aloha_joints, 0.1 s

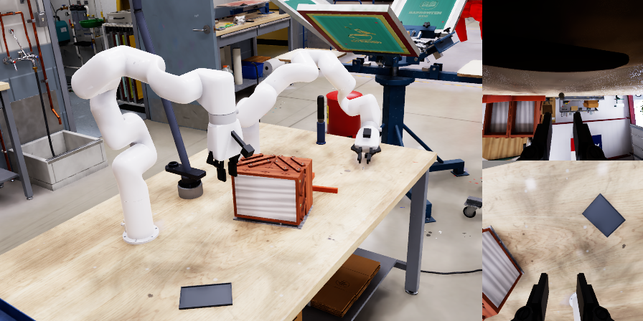R joints 14 -17 -8 119 -3 78 17, 450 -300 320, 0 0 -100, -18 -98 0, 34. L joints -31 49 -24 93 60 97 -154, 495 559 47, 24 -85 -47, 96 28 0, 25. Camera 1299 -1315 907, -57 73 -39, 80 59 -7
[-0.538, 0.858, -0.419, 1.625, 1.054, 1.699, -2.685, 0.29, 0.247, -0.300, -0.145, 2.078, -0.044, 1.362, 0.295, 0.38]

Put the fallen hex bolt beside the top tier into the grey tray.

[-0.539, 0.863, -0.415, 1.628, 1.056, 1.692, -2.691, 0.29, 0.247, -0.299, -0.145, 2.077, -0.044, 1.363, 0.294, 0.38]
